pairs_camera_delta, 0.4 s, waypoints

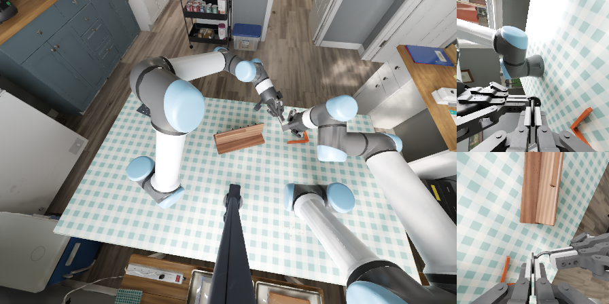R 285 -121 716, -17 2 99, -33 -94 -3, 3. L 255 -166 744, 48 87 6, -18 3 98, 5. Camera 842, 0 -42 -91

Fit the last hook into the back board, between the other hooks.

R: position x=+0 y=+0 z=+0 rotation rx=+0.1 ry=+0.0 rz=+0.0 grip=+15 | L: position x=+0 y=+0 z=+0 rotation rx=+0.0 ry=-0.1 rz=-0.1 grip=-5
